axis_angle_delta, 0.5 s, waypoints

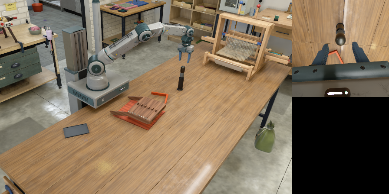R 420 552 1019, 1 0 -100, 99 15 1, 56. Base. Camera 1274 -1060 1863, -50 67 -55, 78 62 4

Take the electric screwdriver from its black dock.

position: 0.1 -0.6 -10.1; rotation: -0.56 0.49 -0.67 0.7
base: 0.0 0.0 0.0
